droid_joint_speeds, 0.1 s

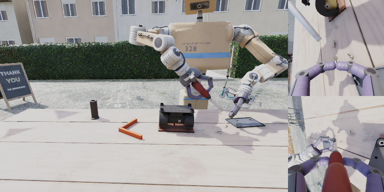R joints 89 26 -102 74 -41 30 -122, 472 -65 170, -3 69 -72, 0 -72 -69, 23, tips 0 -20 130, 0 19 130. L joints 42 31 -66 96 -29 -32 88, 468 65 57, 51 -54 -68, -74 13 -66, 0, tips 0 8 127, 0 -7 128. Torso joints 508. Base. Camera 1154 -297 366, -96 -7 -28, -7 100 -2

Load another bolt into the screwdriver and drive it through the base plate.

[-0.06, -0.09, -0.01, -0.06, 0.05, -0.05, 0.01, 0.94, 0.000, 0.000, 0.000, 0.000, 0.000, 0.000, -0.24, -0.12, 0.11, -0.07, 0.41, 0.05, 1.00, 1.00, 0.000, 0.000, 0.000, 0.000, 0.000, 0.000, -0.007, 0.000, 0.000, 0.00]
